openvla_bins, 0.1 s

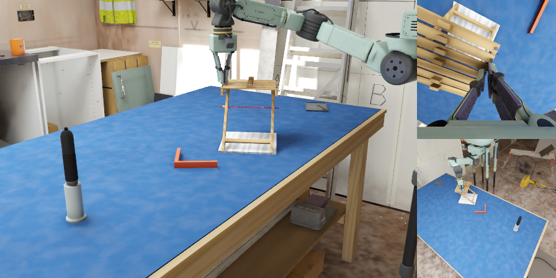R 51 -211 1587, 2 95 33, -96 10 -24, 5. Base. Camera 529, -1 -95 -32

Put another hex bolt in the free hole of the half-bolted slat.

128 128 128 128 128 128 1 128 128 128
